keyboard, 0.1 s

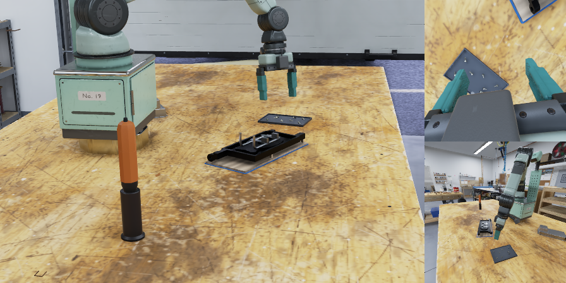R 188 467 1951, 6 98 -17, -88 -3 -47, 94. Camera 570, -1 30 95, 100 2 0

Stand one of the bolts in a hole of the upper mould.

> d5 f3 w21 k1 e2 l1
